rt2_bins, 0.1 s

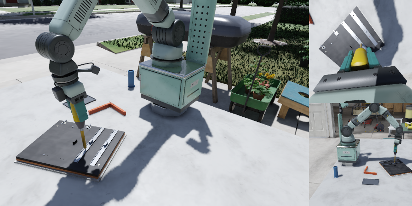R 495 -30 178, -14 1 -99, 10 99 0, 39. Camera 778 489 527, -70 -53 -48, -61 79 3

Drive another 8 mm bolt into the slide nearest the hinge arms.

0 128 128 127 128 128 128 175
